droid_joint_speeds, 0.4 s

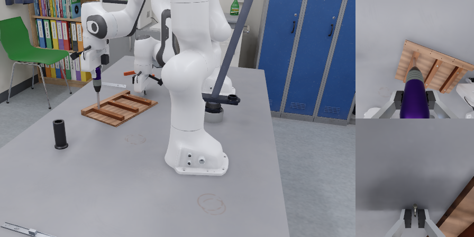R joints 30 20 0 159 -3 1 33, 373 -178 14, 0 0 -100, 0 100 0, 10. L joints 15 6 16 135 -2 40 33, 494 100 189, -1 0 -100, 0 -100 0, 35. Camera -71 1325 632, 15 -89 -44, -98 -19 5

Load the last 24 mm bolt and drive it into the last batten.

[0.00, 0.02, 0.00, -0.01, 0.00, -0.01, 0.00, 0.88, 0.00, 0.00, 0.00, 0.00, 0.00, 0.00, 0.00, 1.00]
